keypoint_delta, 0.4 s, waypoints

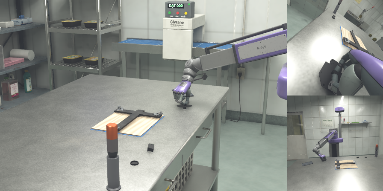R 208 650 1994, 3 99 -11, -64 -7 -77, 0, tips 18 38 104, 19 56 103, 7 33 74, -8 30 67, -17 31 60. Base. Camera 652, 0 28 96, 100 1 0

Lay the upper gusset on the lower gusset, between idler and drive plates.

R498480499499500498497500500t500503499i500496498m500499501r500500499l501499501
